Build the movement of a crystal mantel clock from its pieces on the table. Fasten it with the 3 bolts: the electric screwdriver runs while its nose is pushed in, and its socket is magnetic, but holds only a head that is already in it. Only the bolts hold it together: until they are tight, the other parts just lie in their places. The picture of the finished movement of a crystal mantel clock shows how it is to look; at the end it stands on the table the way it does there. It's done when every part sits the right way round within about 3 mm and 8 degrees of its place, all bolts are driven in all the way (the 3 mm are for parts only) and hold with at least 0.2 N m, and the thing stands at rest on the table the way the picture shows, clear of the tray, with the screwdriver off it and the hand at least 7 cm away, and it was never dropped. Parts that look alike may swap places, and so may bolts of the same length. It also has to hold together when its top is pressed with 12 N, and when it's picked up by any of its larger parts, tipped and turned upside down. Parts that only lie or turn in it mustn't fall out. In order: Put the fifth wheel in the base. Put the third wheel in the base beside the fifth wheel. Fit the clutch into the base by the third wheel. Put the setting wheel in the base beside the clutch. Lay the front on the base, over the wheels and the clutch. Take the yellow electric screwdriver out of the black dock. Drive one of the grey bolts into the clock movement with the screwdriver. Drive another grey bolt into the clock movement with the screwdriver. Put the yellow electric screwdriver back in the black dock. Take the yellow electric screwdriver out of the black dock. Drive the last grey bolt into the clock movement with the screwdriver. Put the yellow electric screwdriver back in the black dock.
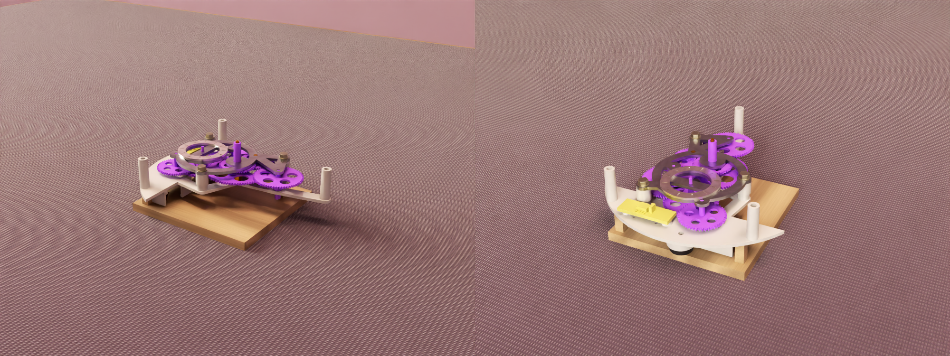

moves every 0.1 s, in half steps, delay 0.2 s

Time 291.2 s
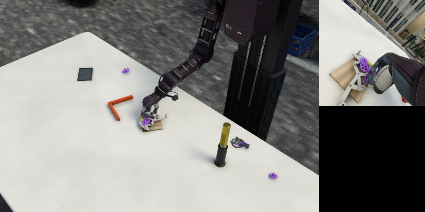C542 R491786549490599493407488465001t514529590i515549591m505537559r492534552l482533547e557743615

R495476511l500500501e471494527
R496482510m500500502l500500501e477494521
R500490504l500500501
hold
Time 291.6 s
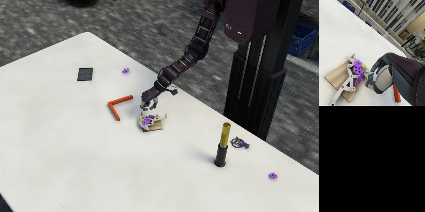C542 R490780551490599493407488465002t514529590i515550591m506537561r492534555l482533549e551741621

hold
hold
hold
hold
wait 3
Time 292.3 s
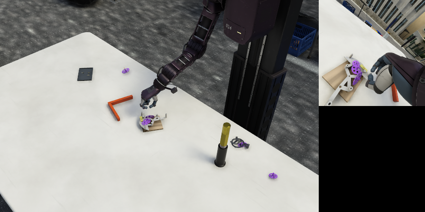C542 R490779552490599493407488464002t514529590i515550591m506537562r492534555l482533549e550741622

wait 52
R503494499t500499500i500501500
R501484498
R501472498t500497500i499503500
R500462496502500501500t500498500
R500456496503500499500i500502500
R500456496506500499500
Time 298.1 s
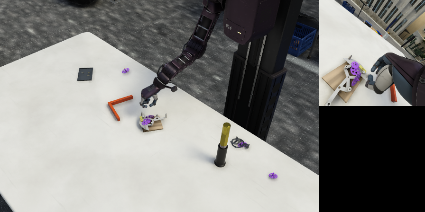C542 R490776552490599493407488464004t514528590i515551592m506537563r492534555l482533549e550741622

R501462498506502499500
R501470498506500499500
R503480499
hold
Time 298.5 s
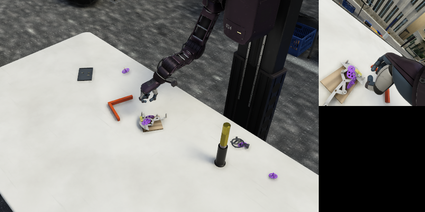C542 R490768552491599495407490465006t514526590i515553592m506537563r492534555l482533549e548740620

R501496498
hold
hold
hold
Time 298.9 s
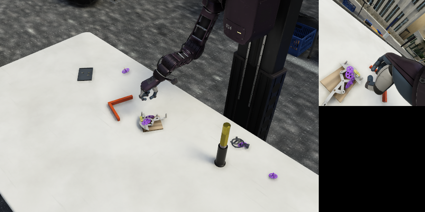C542 R490765552491600497407491464006t514526590i515553592m506537563r492534555l482533549e547740619

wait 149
R504502498502490501500
R503506495503474499500
R503510495501464498500
R500512496502460497500e463486536
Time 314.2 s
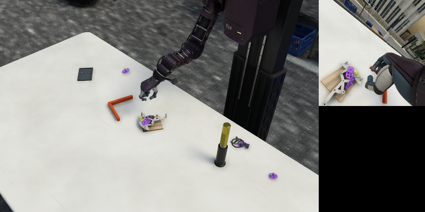C542 R490766552491600497409491460006t514526590i515553592m506537563r492534555l482533549e546740620

R502512497502460497500
R501512494502460497500i500499500
R503510492501460498500
R503510492501460498500
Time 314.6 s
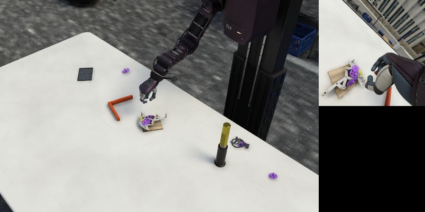C542 R490768551494600497423493437006t514526590i515553592m506537563r492534555l482533549e540738626

R503510495502460497500
R503510495502458497500
R503512495501458498500
R503512492501460498500
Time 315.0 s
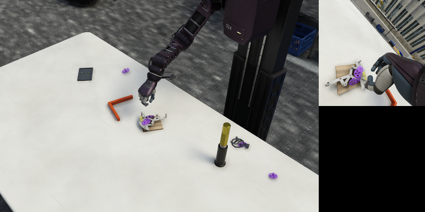C542 R490770550496600497443495418006t514526590i515552592m506537563r492534555l482533549e534734630

R504510493503462499500
R503510495503462499500
R503510495503460499500
R501510494503460499500t500501500
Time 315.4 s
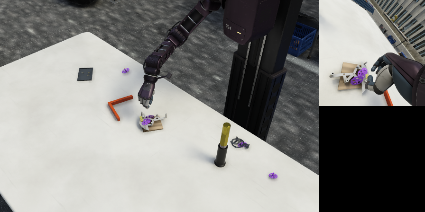C542 R491772549498600497467497406006t514526590i515552592m506537563r492534555l482533549e527730631

R501510494503460499500
R504512493503460499500
R504516493503462499500
R504520493503464499500
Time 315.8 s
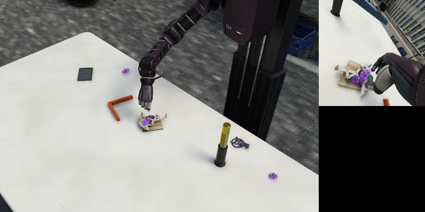C542 R491775548498600499494499400005t514527590i515552592m506537563r492534555l482533549e521726630

R503522495503476499500
R503522499
R502516501500498500500
hold
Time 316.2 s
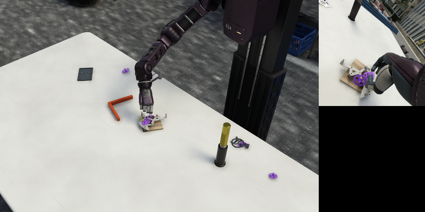C542 R491779547499600500514500401005t514527590i515552592m506537563r492534555l482533549e518724625

hold
hold
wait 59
R501510498
R501524498
